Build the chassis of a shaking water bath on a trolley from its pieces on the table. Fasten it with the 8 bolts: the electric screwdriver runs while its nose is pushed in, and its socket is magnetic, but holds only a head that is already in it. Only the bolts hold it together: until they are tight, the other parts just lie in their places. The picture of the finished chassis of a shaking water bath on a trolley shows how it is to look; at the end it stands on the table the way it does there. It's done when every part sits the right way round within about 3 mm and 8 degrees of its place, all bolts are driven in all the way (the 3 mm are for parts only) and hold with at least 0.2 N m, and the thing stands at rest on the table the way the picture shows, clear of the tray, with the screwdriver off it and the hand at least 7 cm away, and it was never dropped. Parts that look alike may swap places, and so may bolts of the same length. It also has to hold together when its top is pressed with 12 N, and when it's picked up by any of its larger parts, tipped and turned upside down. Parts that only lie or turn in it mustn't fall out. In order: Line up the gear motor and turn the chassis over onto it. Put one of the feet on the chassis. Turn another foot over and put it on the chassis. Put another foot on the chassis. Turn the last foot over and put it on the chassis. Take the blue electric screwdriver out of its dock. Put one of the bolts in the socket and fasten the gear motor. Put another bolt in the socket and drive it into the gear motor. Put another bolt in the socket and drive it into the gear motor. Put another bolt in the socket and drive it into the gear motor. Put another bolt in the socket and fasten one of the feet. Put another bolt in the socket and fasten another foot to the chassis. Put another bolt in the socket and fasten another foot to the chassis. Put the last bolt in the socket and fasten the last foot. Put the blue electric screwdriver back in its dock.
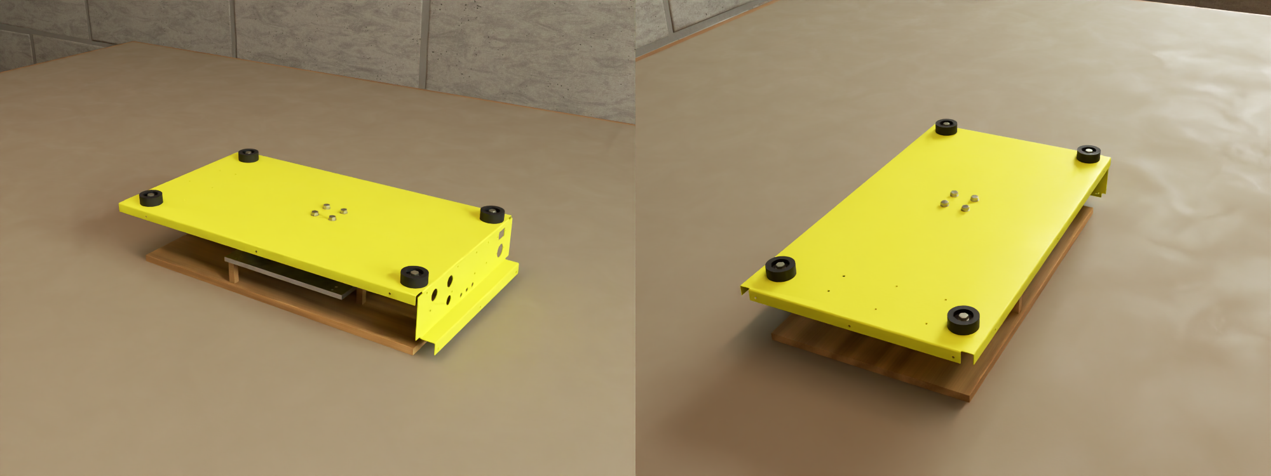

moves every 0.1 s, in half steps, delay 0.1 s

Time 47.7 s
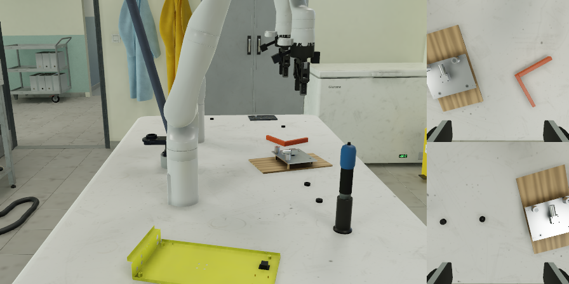C516 R565565598500600500503500600085e503467555 L565561681499600501502499600085e510469737

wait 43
R500500500500500500460 L500500500500500500465
R500500496500504500460 L502506495
R500502487500512500460 L502514486500498500500
R500504470500526500460 L501530472500494500500
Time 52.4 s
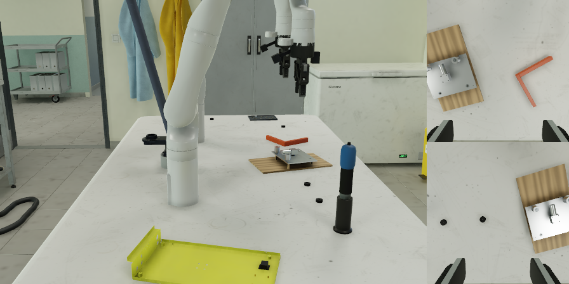C516 R565565597500600500507500600044e502467555 L565563680499600501501499600063e511470737

R501506454500540500470 L500546457500492500500
R502508443500552500500 L503562449500490500500
R501508436500558500500 L507570444500490500500
R501510432500562500500 L508574442500488500500
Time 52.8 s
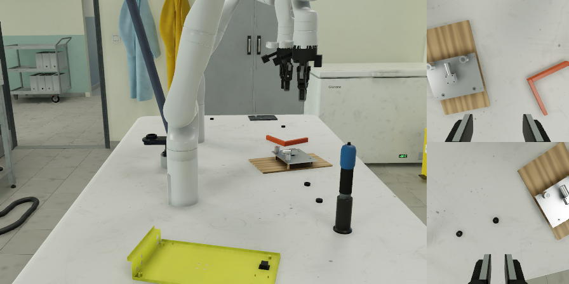C516 R565566586501600500542500591014e497466554 L566575669498600501494499600050e522474731

R499514428500564500500 L507578440499488498500
R498514427500564500500 L507574440499490498500
R494514429500562500500 L507568444499490498500
R493516431500562500500 L508566442499488498500
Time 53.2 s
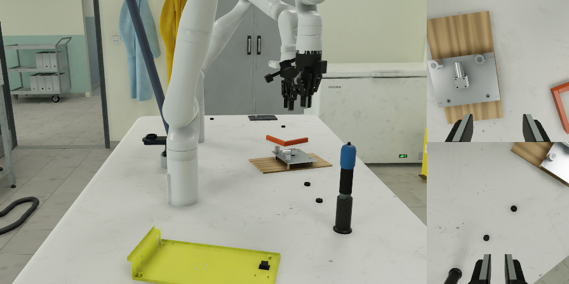C516 R564570571500600500580500560014e493465552 L568591657498600501485499599050e534480721

R494514433499562498500 L506570438499488498500
R492516432500562500500 L504570439499490498500
R491514430500562500500 L505564445499490498500
R491518430500562500500 L506550461499492498500
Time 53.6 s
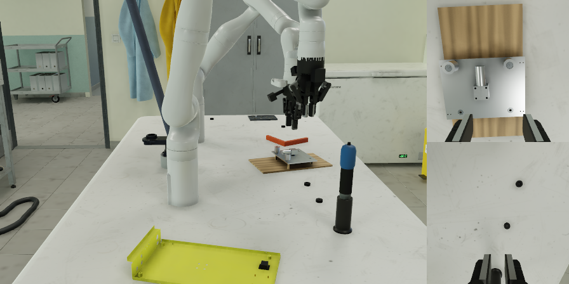C516 R562573556500600500599500517014e490464552 L569606644498600501477499597050e543489709

R493520431499564498500 L505532475
R490524433500564500500 L502514487499498498500
R490522433500562500500 L500504496
R487522432500562500500
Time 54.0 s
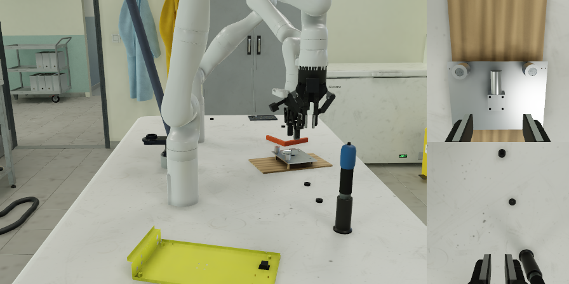C516 R560578542500600500595500469014e490464550 L569611640498600501475499597050e545491705

R487518432499562498500
R484520431500562500500
R487522432500564500500
R484524431498566501500
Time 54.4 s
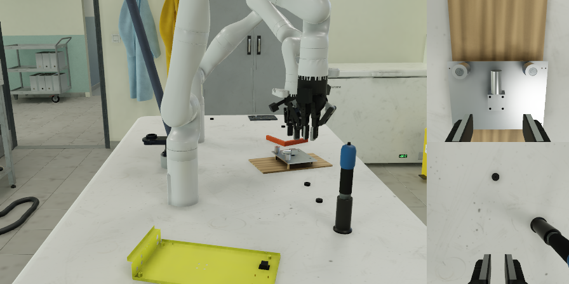C516 R557582527499600500570500429014e492465548 L569611640499600501475499597050e545491705

R482522431498568501500
R480524431500566500500
R479526439499562498500
R479524443497560499500
